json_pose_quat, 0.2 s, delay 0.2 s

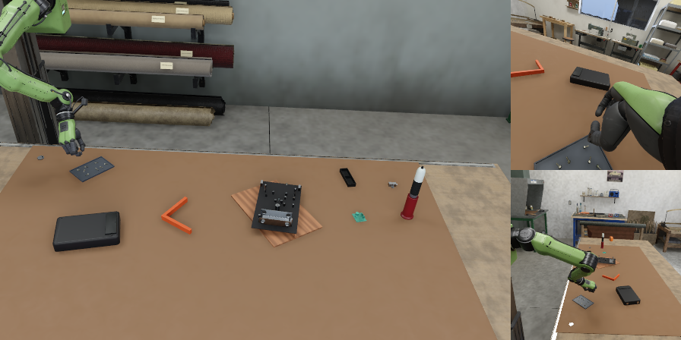R 268 -518 874, 35 -7 -94, -3 -100 6, 3, tips 17 34 107, 18 60 108, 7 43 74, -10 40 66. Base. Camera 837 -2035 1953, 5 80 -60, 100 -3 4
{"arm": {"position": [0.268, -0.518, 0.874], "rotation": [0.033, 0.984, -0.007, 0.176], "gripper": 0.003, "thumb": [0.017, 0.034, 0.107], "index": [0.018, 0.060, 0.108], "middle": [0.007, 0.043, 0.074], "ring": [-0.010, 0.040, 0.066]}, "base": [0.000, 0.000, 0.000]}

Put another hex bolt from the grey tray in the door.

{"arm": {"position": [0.268, -0.517, 0.862], "rotation": [0.038, 0.983, -0.007, 0.178], "thumb": [0.017, 0.033, 0.106], "index": [0.018, 0.061, 0.108], "middle": [0.007, 0.044, 0.074], "ring": [-0.010, 0.040, 0.065]}}
